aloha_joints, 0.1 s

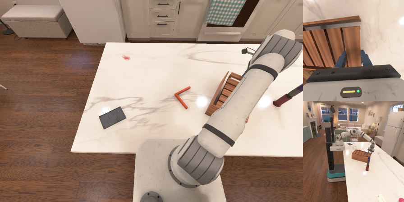R joints 40 59 59 -1 73 -97, 566 -437 128, -15 10 -98, 82 -54 -18, 43. Torso joints 502. Base. Head 0 58. Camera -7 150 759, 53 0 -85, 0 -100 0
[0.707, 1.030, 1.022, -0.022, 1.266, -1.687, 0.39, 0.502, 0.000, 0.000, 0.000, 0.001, 1.010]

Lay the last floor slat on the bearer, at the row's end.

[0.707, 1.035, 1.026, -0.022, 1.256, -1.686, 0.30, 0.502, 0.000, 0.000, 0.000, 0.001, 1.010]
